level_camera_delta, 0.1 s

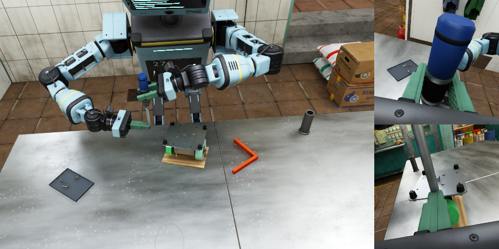R -180 792 861, 99 8 -11, -11 0 -99, 0. L -181 636 859, -96 25 -10, -10 0 99, 31. Base. Camera 948, -2 67 74, 100 3 0

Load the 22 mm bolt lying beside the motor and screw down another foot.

R500499500500500499500 L500501500500500500469
